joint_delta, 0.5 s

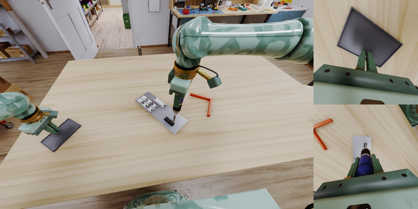R joints 113 36 -95 115 133 -106 56, 444 -123 203, 1 0 -100, -83 55 0, 33. L joints 66 69 -71 90 105 -91 122, 479 451 15, -1 0 -100, -96 27 0, 6. Torso joints 251. Base. Camera 179 -9 519, 62 -8 -78, -12 -99 0

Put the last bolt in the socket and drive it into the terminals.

R501500500500502499501490 L500505499514500498511494 B500500500
